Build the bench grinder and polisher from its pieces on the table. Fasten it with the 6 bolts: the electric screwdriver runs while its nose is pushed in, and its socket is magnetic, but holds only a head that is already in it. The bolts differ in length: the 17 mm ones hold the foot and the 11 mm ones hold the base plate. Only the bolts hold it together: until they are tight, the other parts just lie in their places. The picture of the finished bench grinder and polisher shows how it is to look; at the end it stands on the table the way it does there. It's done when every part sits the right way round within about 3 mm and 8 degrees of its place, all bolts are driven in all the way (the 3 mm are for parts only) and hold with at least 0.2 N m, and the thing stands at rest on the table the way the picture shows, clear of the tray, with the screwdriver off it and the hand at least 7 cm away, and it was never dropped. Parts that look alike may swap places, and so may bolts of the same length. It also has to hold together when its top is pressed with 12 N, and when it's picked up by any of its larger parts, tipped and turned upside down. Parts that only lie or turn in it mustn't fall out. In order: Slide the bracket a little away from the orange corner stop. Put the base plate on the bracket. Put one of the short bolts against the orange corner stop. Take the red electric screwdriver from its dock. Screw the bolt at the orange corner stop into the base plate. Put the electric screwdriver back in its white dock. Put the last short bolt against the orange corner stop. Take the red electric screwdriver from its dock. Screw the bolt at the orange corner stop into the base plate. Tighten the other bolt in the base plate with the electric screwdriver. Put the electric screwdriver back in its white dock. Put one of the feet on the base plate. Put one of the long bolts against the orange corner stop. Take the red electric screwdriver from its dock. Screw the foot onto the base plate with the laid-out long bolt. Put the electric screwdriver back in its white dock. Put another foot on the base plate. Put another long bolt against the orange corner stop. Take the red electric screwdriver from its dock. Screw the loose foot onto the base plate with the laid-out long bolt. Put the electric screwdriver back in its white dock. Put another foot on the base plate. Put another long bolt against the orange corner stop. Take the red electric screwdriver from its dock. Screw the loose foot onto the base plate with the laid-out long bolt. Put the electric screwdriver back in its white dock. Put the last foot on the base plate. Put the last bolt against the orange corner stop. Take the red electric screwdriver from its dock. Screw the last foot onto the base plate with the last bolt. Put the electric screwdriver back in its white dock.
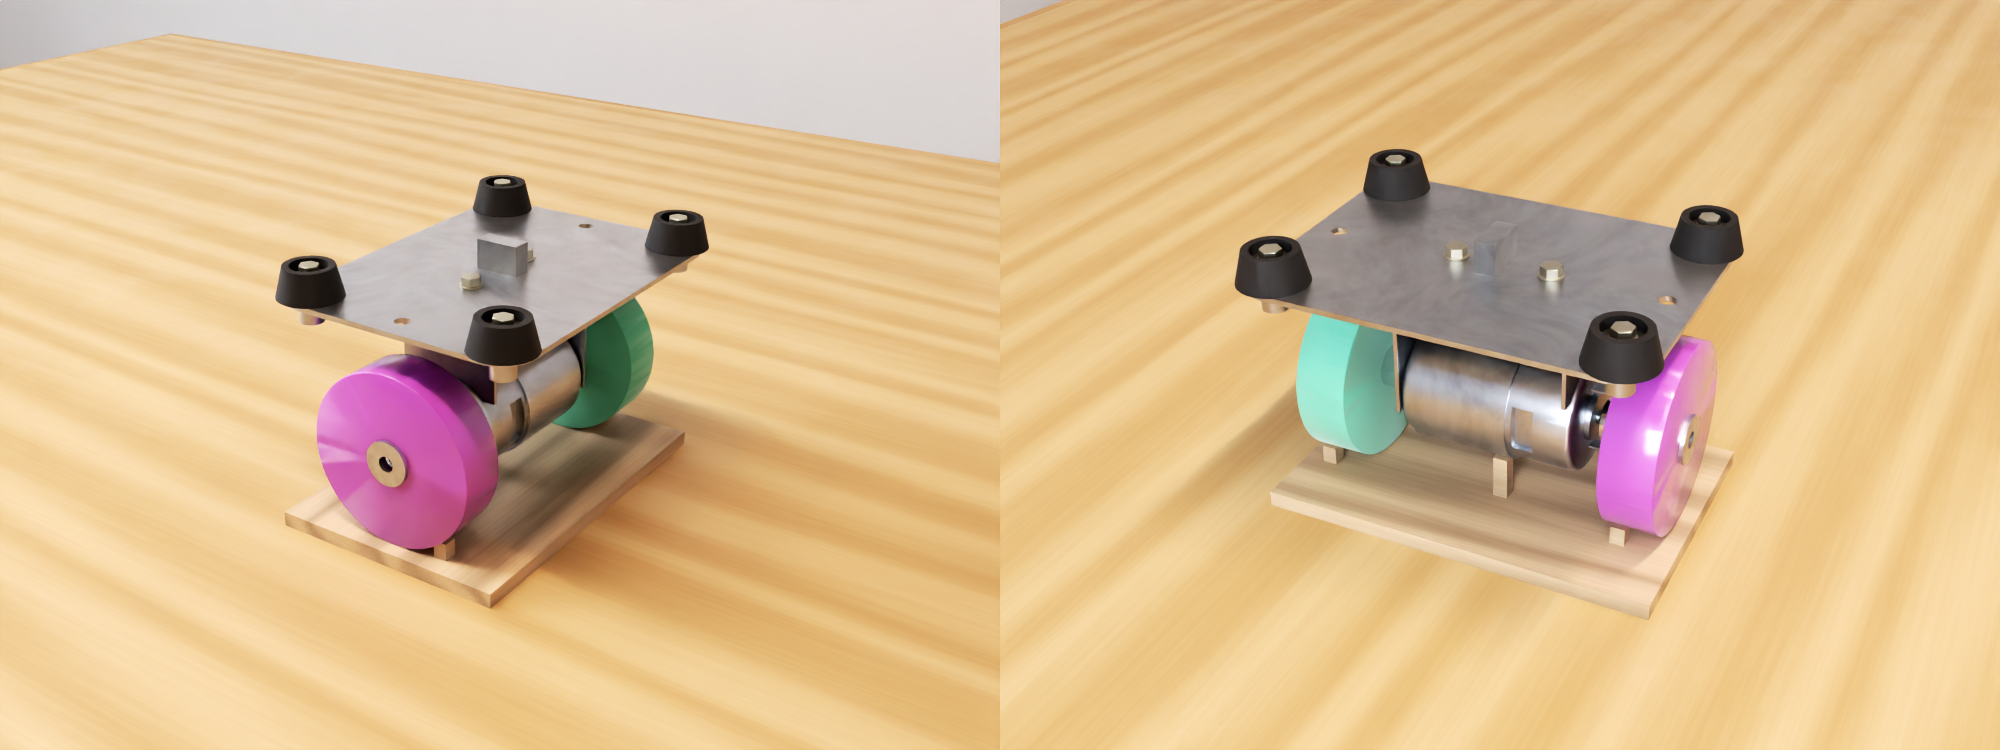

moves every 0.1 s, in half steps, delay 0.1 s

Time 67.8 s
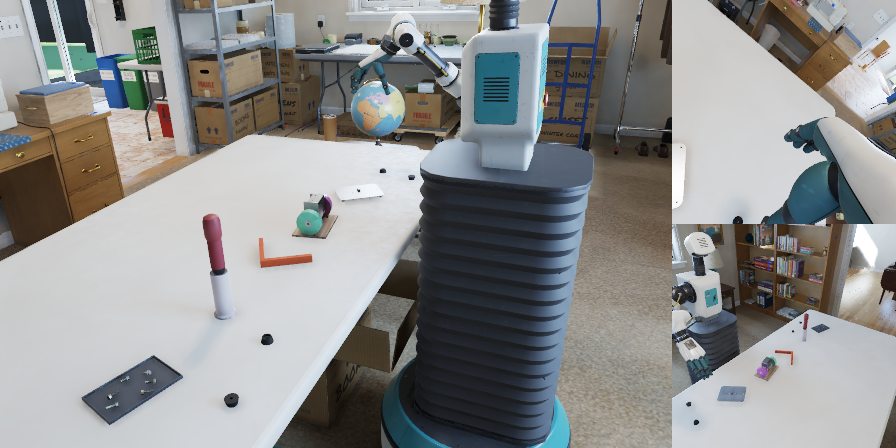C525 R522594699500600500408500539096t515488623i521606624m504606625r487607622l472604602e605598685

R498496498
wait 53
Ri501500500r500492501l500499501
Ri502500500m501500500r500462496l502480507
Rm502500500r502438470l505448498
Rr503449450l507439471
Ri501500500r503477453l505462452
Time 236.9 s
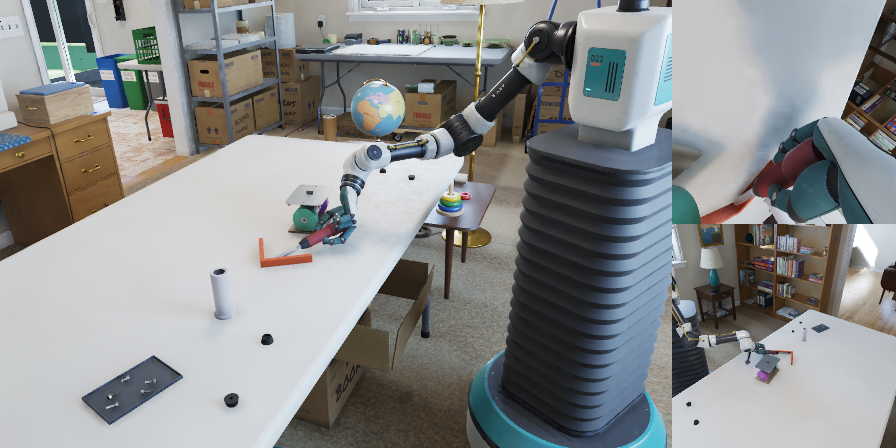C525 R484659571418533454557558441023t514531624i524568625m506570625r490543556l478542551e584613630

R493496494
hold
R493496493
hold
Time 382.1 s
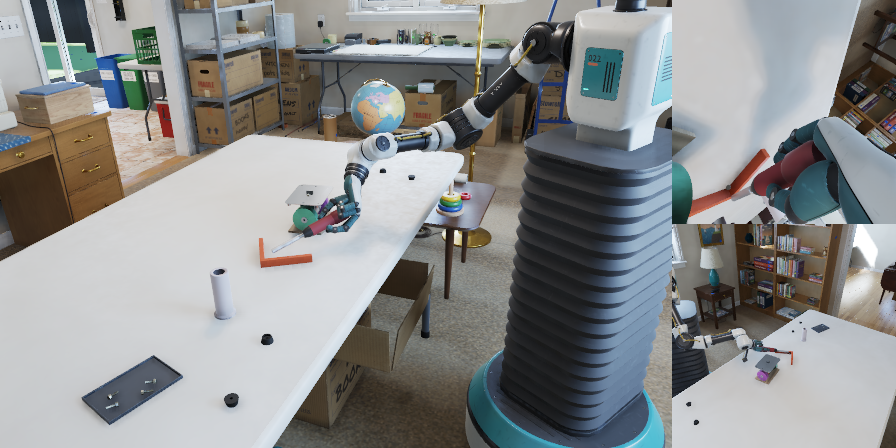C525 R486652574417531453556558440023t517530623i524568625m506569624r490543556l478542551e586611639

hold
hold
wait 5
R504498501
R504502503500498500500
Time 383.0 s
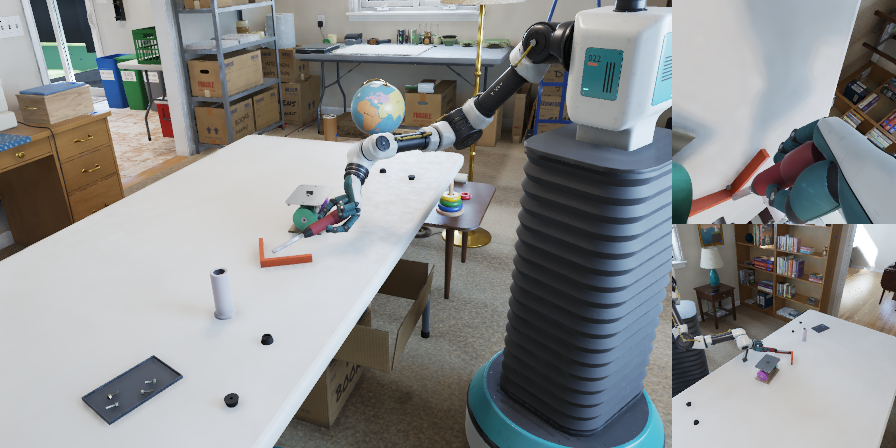C525 R486652574417531453555558440023t517530623i524568625m507569624r490543556l478542551e586611640

R504508503500498502500
R505512505500496502500
R505516505500496502500
R505516505
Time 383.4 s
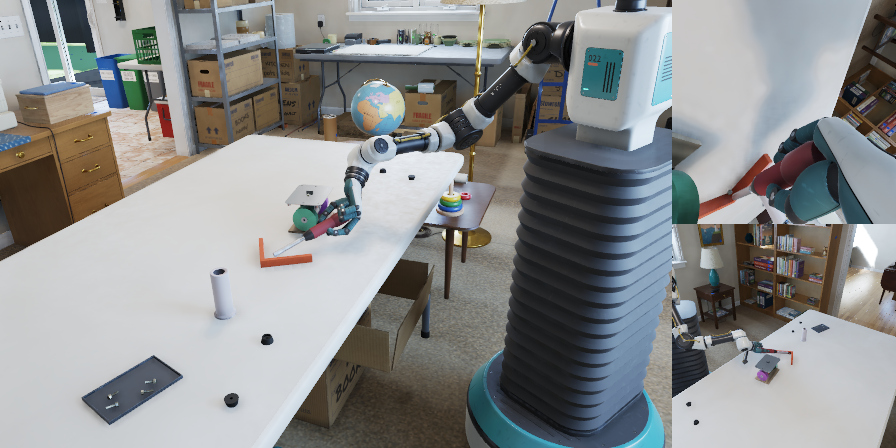C525 R487655575418530451556558442023t517530623i524568625m507569624r490543556l478542551e586611639

R504514501
R502510500
R500504498
R502502498
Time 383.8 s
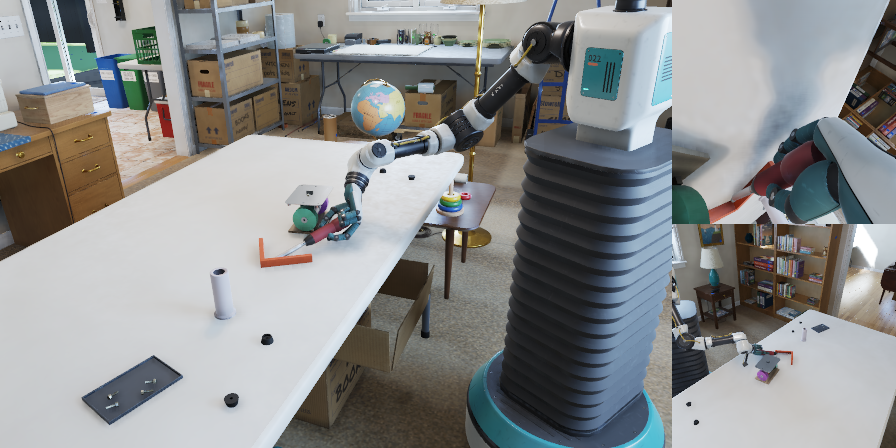C525 R487658575418530451556558442023t517530623i524568625m507569624r490543556l478542551e586612638

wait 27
Rt499517494
hold
hold
hold
hold
hold
hold
hold
hold
hold
hold
hold
hold
hold
hold
R498492498500498500500
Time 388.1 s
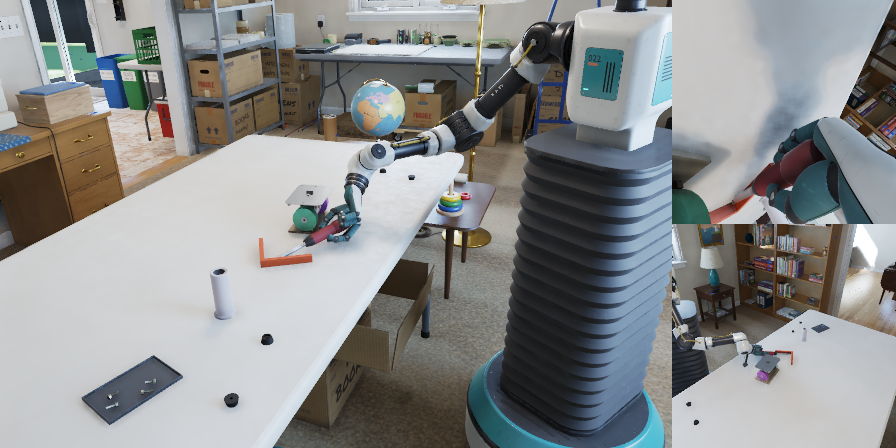C525 R487659575418530451556558442023t517530623i524568625m507569624r490543556l478542551e586612638

R495490497502498498500
R495490495
R495492495
R497496495
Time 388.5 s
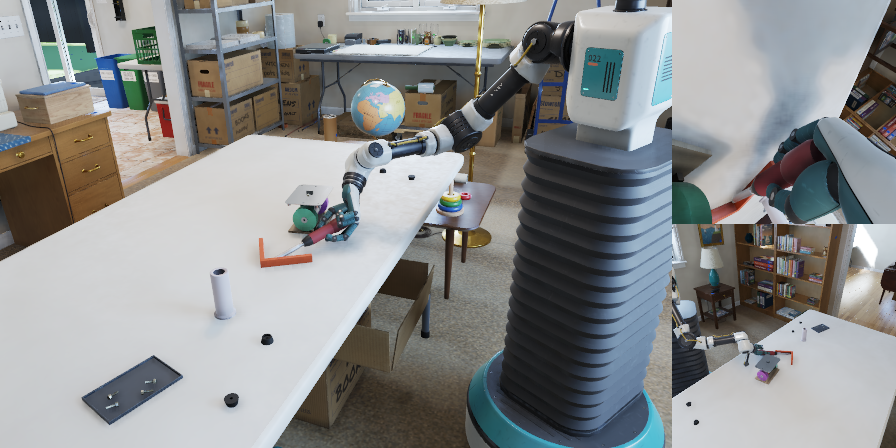C525 R485658574419531450557559443023t517530623i524568625m507569624r490543556l478542551e585612636

R498496498
R500494498
R498494498
R499494496
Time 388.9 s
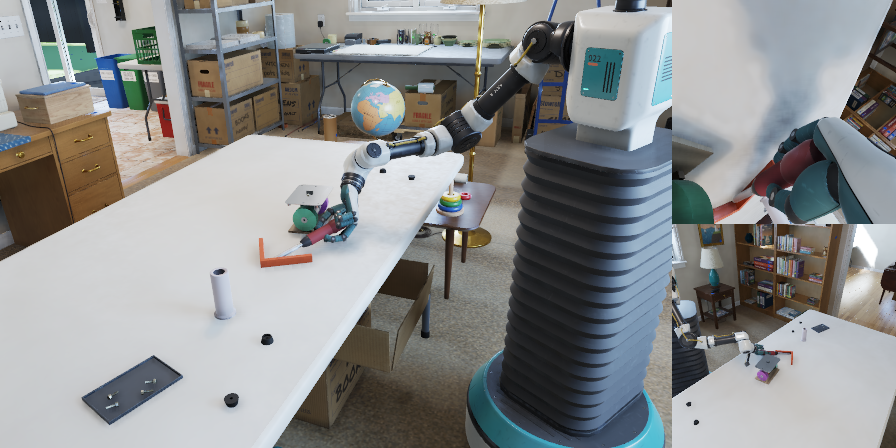C525 R484658574419531450557559443023t517530623i524568625m507569624r490543556l478542551e584612635

hold
R500494498
R498496498
hold
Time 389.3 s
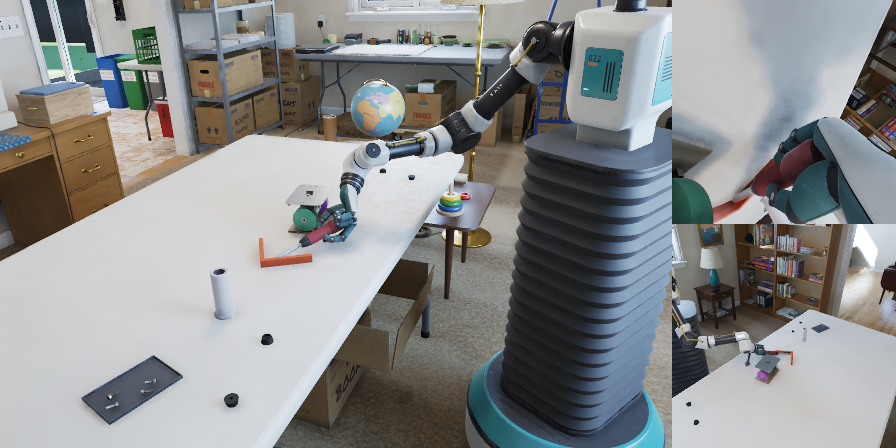C525 R484658574419531450557559443023t517531623i524568625m507569624r490543556l478542551e584612634

R499496496
R497496493
R498496491m499488496
R498496491
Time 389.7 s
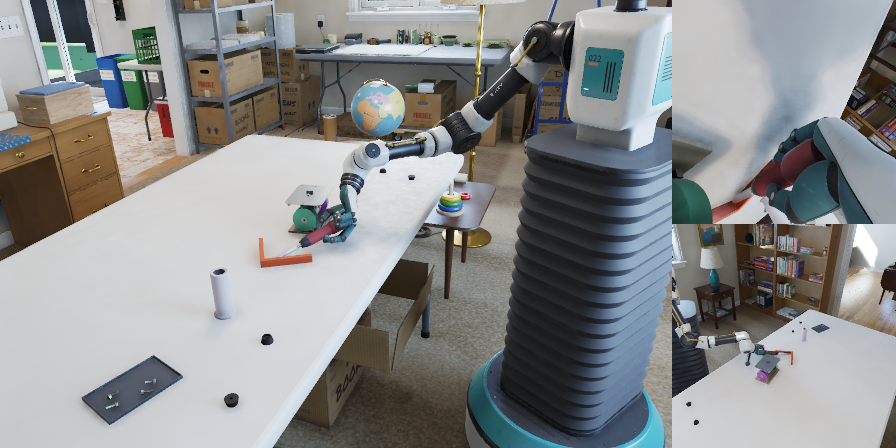C525 R484659573419531450557559443023t517531623i524568625m507569624r490543556l478542551e584612633

R498496491
R496496491
R493496493
hold
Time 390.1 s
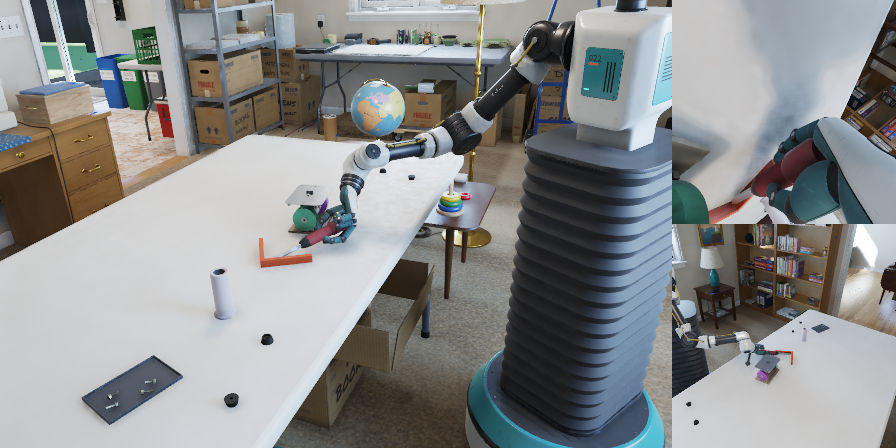C525 R484659573419531451557559443023t517531623i524568625m506569624r490543556l478542551e584612632

R493494494
Rt498516495
R491494494
hold
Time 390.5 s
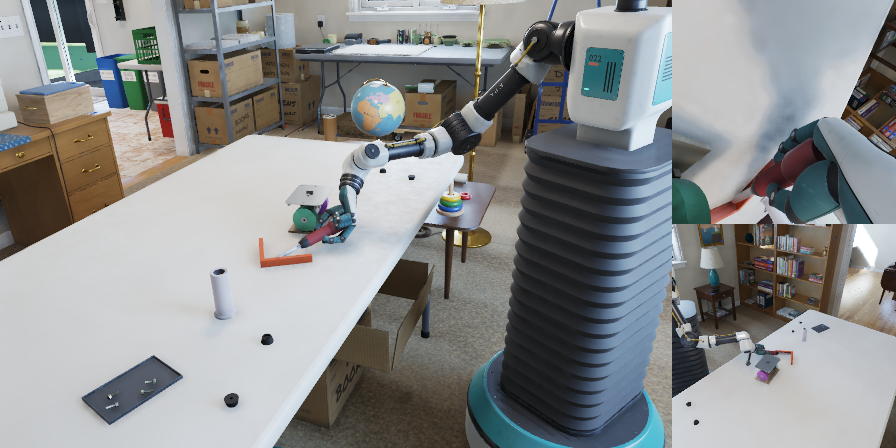C525 R483659573419531450557559443023t517531623i524568625m506569624r490543556l478542551e583612632

R491496492
hold
R491496492
R501496496500500500500
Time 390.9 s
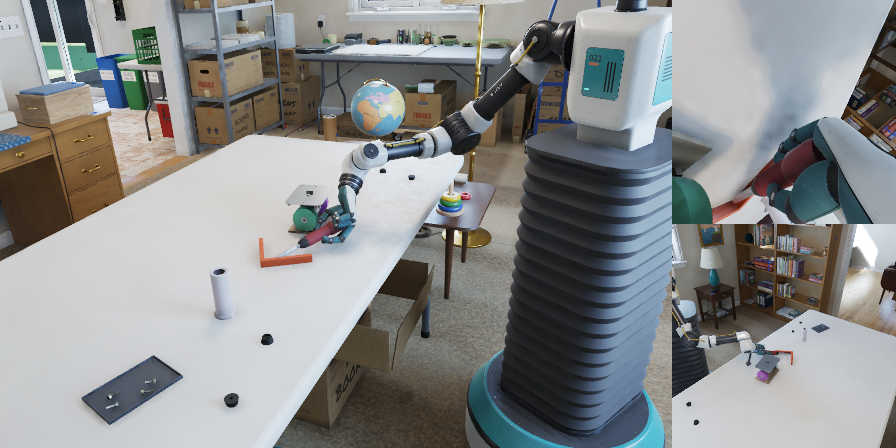C525 R483659573419531450558559443022t517531623i524568625m506569624r490543556l478542551e583612631

hold
hold
hold
hold
hold
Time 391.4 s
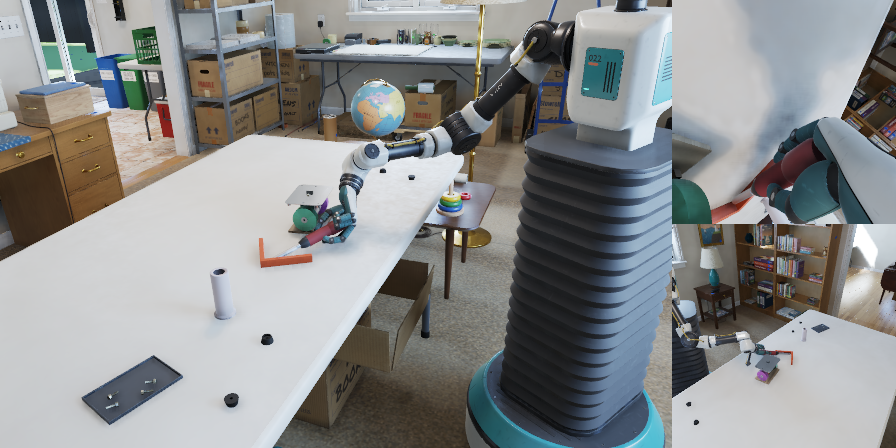C525 R484659573419532450558558443023t517531623i524568625m506569624r490543556l478542551e583612632

hold
R497494493
R502492492
R507488495
R507480504
R506472509
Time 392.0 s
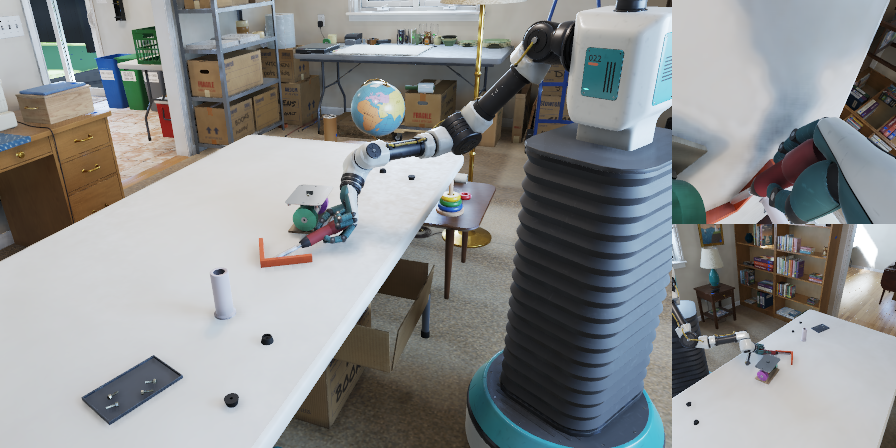C525 R485658572419531451558558443023t517531623i524568625m506569624r490543556l478542551e584612634

R510462512
R512460511
R509472508
hold
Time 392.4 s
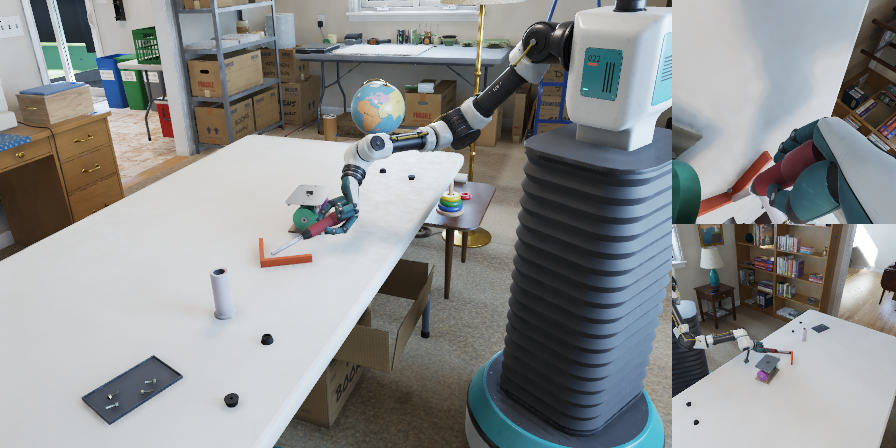C525 R486651575419532450558558443023t516531623i524568625m506569624r490543556l478542551e585609640

hold
hold
hold
hold
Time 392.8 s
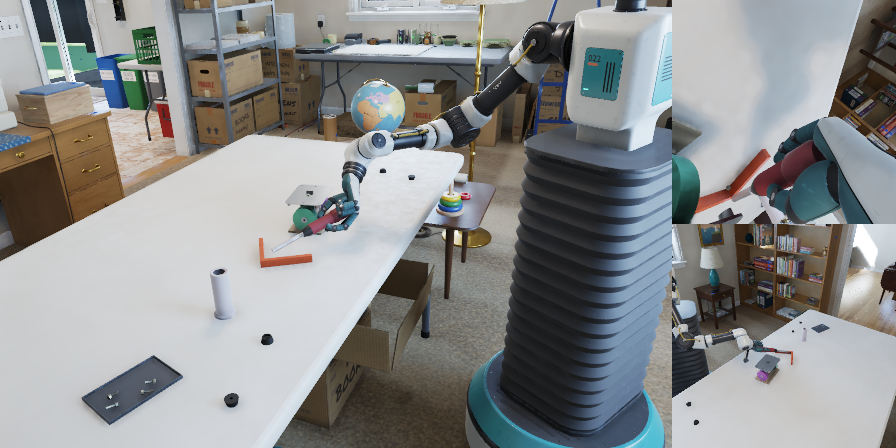C525 R486651575419532450558558443023t516531623i524568625m506569624r490543556l478542551e585609640

hold
hold
hold
hold
hold
hold
hold
hold
hold
hold
hold
hold
hold
hold
hold
hold
Rt499516495
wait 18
R504496499
R504500499
R504506499t500516494
R506512501i498493498
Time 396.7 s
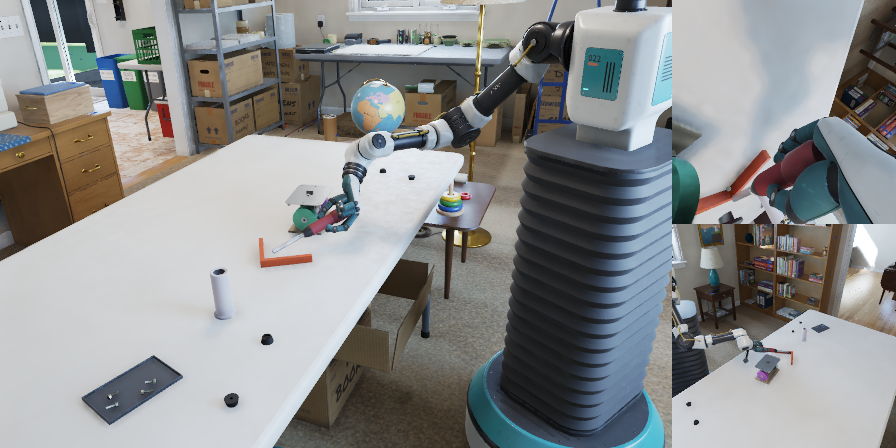C525 R486652575419532450558558443023t517531623i524568625m506569624r490543556l478542551e585610639

R506516501
R504518499t499516495
R502514498
R502510498
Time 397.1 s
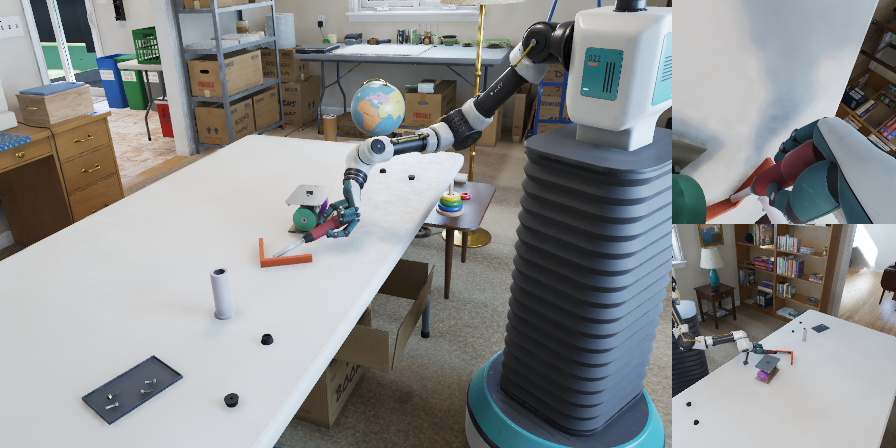C525 R486657575419532450558558443023t517531623i523568625m506569624r490543556l478542551e585611638

R500506498
R500502498
R502498498
R502496498
